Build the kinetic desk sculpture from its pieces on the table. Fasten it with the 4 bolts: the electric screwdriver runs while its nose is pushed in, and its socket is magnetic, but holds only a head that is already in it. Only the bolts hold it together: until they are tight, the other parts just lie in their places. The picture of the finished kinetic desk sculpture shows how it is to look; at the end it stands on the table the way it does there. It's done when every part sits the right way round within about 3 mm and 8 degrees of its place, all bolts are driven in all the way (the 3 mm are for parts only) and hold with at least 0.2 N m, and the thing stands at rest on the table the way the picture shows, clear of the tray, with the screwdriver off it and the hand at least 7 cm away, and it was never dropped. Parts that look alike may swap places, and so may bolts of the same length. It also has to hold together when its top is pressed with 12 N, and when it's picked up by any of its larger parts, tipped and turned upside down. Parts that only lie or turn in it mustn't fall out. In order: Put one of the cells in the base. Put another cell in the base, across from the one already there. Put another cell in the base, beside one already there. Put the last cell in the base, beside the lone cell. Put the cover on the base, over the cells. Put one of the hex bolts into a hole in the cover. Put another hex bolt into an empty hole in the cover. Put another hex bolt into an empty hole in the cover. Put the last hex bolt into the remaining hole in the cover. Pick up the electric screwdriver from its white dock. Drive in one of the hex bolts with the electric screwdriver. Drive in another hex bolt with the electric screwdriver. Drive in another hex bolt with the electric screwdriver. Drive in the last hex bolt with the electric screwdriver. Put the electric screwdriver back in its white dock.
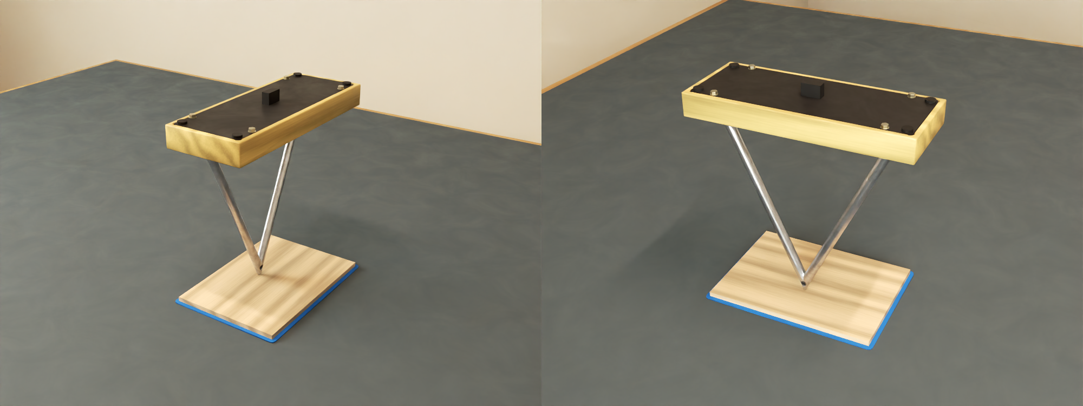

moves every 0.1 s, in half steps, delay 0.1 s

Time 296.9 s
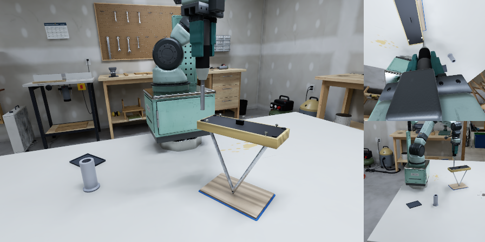C517 R514501376500600500433500425034e548430450

R507510498
hold
hold
hold
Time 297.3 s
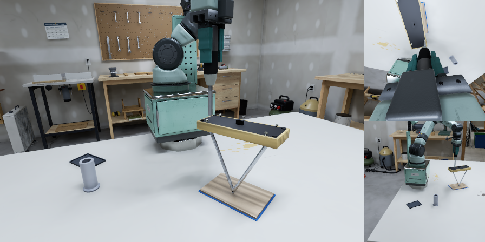C517 R516503376500600500434500425034e549431449

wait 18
R497500501
R497504503
R495506503
R494506504
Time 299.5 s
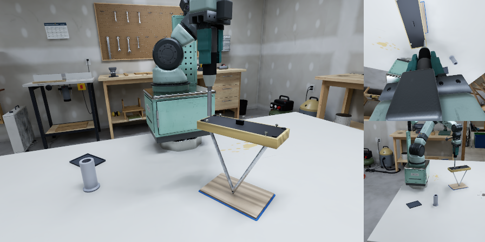C517 R515504376500600500434500425034e549431449

R492506504
R492506504
R494506504
R497506503
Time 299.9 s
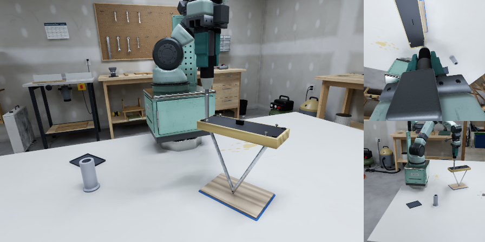C517 R514506377500600500434500425034e548431449

R499506502
R500506500
R500506500
R500508500
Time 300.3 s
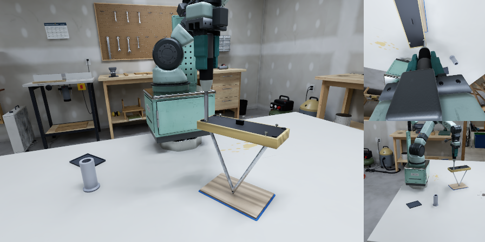C517 R514507377500600500434500425034e549431449

R500510500
R502510501
R502510501499500502500
hold
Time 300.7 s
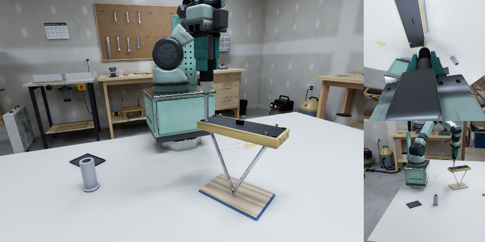C517 R514508377500600500434500425034e549431449

R499510502
hold
hold
R501510503
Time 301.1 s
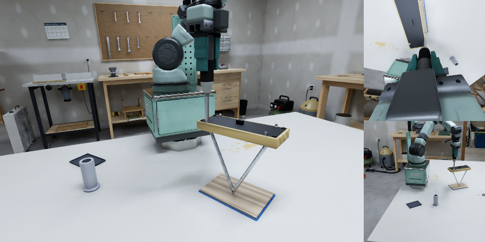C517 R514508377500600500434500425034e549431449

hold
R499510502
R499512502
hold
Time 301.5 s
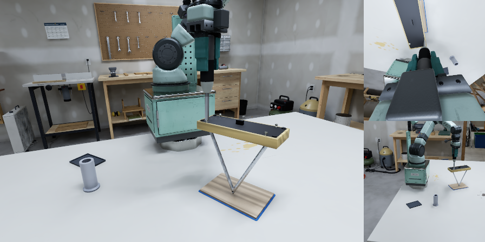C517 R514508377500600500434500425034e549431449

R499512502
hold
R497514501
hold
R500498500500500500500
hold
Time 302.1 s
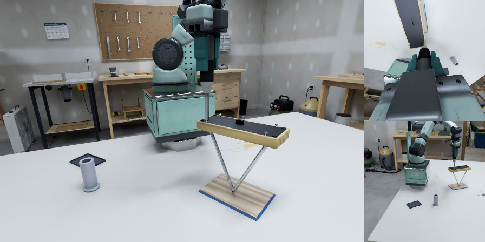C517 R514508377500600500434500425034e549431449

hold
hold
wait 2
R499504502
R499506502499500502500
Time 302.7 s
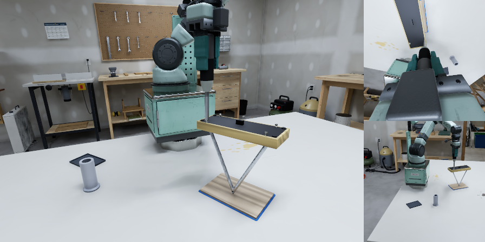C517 R514507377500600500434500425034e549431449

hold
R500506500
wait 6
R500506500
R500508500
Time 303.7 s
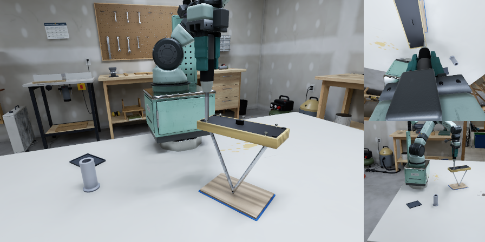C517 R514508377500600500434500425034e549431449

hold
hold
hold
hold
hold
hold
hold
hold
R500508500
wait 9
R499510502
hold
hold
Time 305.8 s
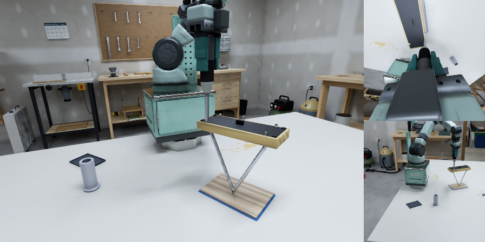C517 R514508377500600500434500425034e549431449

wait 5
R500508500
R499502502
R499490502
R500470500
R503464497
